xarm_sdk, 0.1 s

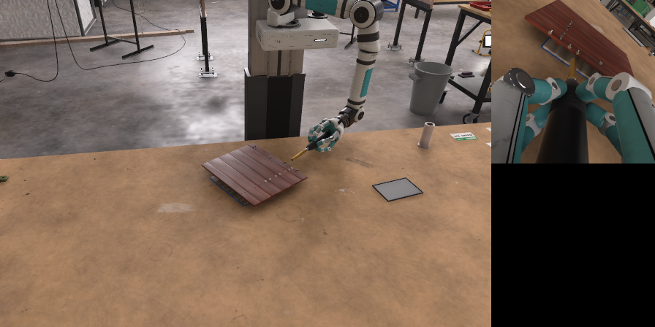R 458 59 63, 54 -81 -21, -83 -47 -31, 26, tips 0 -24 145, 18 -7 144, 10 15 144, -14 16 145, -24 -8 145. Base. Camera 1743 -397 864, -82 11 -56, 14 99 0
arm.set_servo_cartesian([458.2, 58.7, 62.8, -124.5, -67.8, -114.1])
arm.set_gripper_position(140)
arm.move_thumb(0.0, -23.8, 145.5)
arm.move_index(18.1, -6.6, 144.0)
arm.move_middle(9.9, 15.1, 144.4)
arm.move_ring(-14.0, 16.0, 144.6)
arm.move_little(-23.8, -7.9, 145.1)
base.move(0.0, 0.0, 0.0)

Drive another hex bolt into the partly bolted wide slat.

arm.set_servo_cartesian([458.2, 58.7, 63.3, -124.5, -67.8, -114.1])
arm.set_gripper_position(62)
arm.move_thumb(-2.0, 1.2, 129.6)
arm.move_index(-1.9, -9.6, 133.0)
arm.move_middle(4.0, 8.0, 139.4)
arm.move_ring(-4.0, -9.1, 127.6)
arm.move_little(14.2, -4.1, 116.2)
base.move(0.0, -0.1, 0.0)
